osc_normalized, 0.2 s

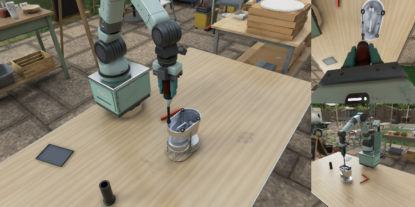R 406 -97 343, 0 0 -100, 98 17 0, 37. Camera 862 -647 848, -54 57 -62, 75 66 -5

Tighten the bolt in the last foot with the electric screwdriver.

[-0.006, -0.002, -0.003, 0.000, 0.000, 0.000, 0.42]
